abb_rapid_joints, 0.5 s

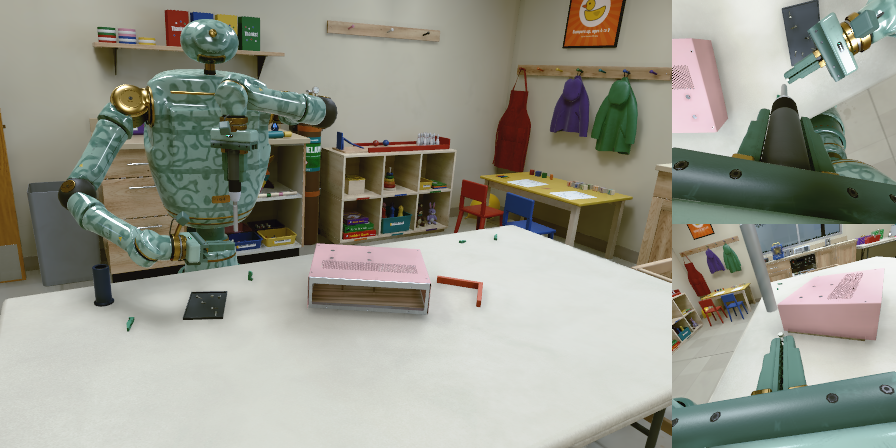R joints 38 36 -55 79 -59 68 -121, 448 -63 138, -3 99 -11, 100 3 0, 2. L joints 98 4 -80 87 134 -125 81, 441 -41 323, 1 0 -100, -71 -71 -1, 33. Torso joints 347. Base. Camera 1681 -419 600, -84 46 -30, 47 88 4
T_ROB_R: MoveAbsJ [38.0,35.9,-55.2,79.1,-59.3,67.7,-121.1], vmax, fine, tool0;
T_ROB_R: g_MoveTo 1.9;
T_ROB_L: MoveAbsJ [97.6,4.3,-79.7,86.8,133.9,-124.8,81.2], vmax, fine, tool0;
T_ROB_L: g_MoveTo 32.8;
Set_torso [347.4];
Set_base [0.0,0.0,0.0];

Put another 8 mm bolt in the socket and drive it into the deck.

T_ROB_R: MoveAbsJ [37.8,35.2,-55.2,79.5,-59.3,66.5,-120.4], vmax, fine, tool0;
T_ROB_R: g_MoveTo 3.3;
T_ROB_L: MoveAbsJ [97.6,4.2,-79.6,86.7,133.7,-124.7,81.1], vmax, fine, tool0;
T_ROB_L: g_MoveTo 0.1;
Set_base [0.0,0.1,0.0];
